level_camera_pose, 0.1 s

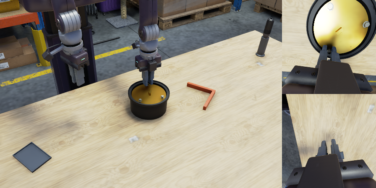R -225 564 800, -1 100 1, 75 1 -67, 16. L 30 663 929, 0 100 -1, -91 0 -42, 14. Base. Camera 1517, 0 62 79, 100 0 0
R444641450499600501575501433016 L507666482500600499409500458014 B500500500

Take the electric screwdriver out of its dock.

L507665482500600499409500458014
